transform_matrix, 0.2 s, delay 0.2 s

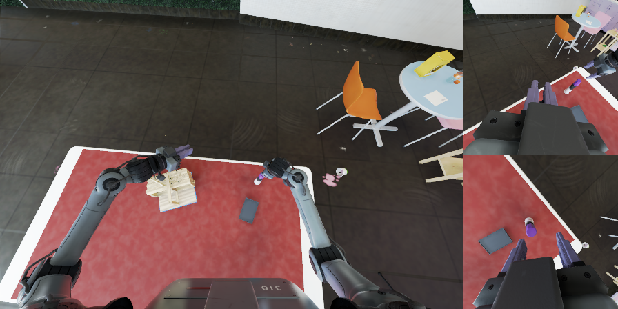R 448 -197 302, 24 0 -97, 77 -60 19, 62. L 480 190 504, 60 -60 -53, -71 -71 0, 13. Base. Head 0 69. Camera 216 0 1125, 36 0 -93, 0 -100 0
right matrix: 0.586 0.773 0.242 0.448 0.797 -0.604 -0.002 -0.197 0.144 0.195 -0.970 0.302; gripper: 0.062
left matrix: 0.372 -0.708 0.601 0.480 -0.375 -0.707 -0.600 0.190 0.849 -0.002 -0.528 0.504; gripper: 0.013
base: 0.000 0.000 0.000
head: -0.001 1.200

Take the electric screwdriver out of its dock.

right matrix: 0.515 0.857 0.010 0.441 0.857 -0.515 0.002 -0.194 0.006 0.007 -1.000 0.256
left matrix: 0.371 -0.708 0.601 0.480 -0.375 -0.706 -0.601 0.190 0.850 -0.002 -0.528 0.504
head: 0.001 1.199
